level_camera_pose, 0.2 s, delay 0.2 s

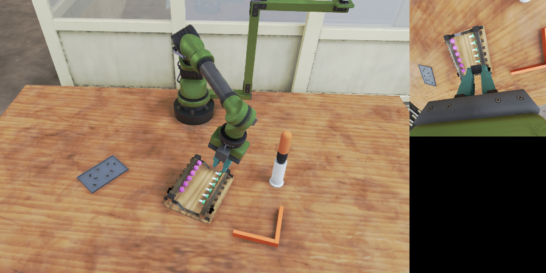R 45 709 655, -17 97 18, 85 24 -47, 19. Camera 884, 0 68 74, 100 0 0
R511677414483597518585524453019

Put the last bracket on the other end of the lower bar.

R501691399504597523590506456009
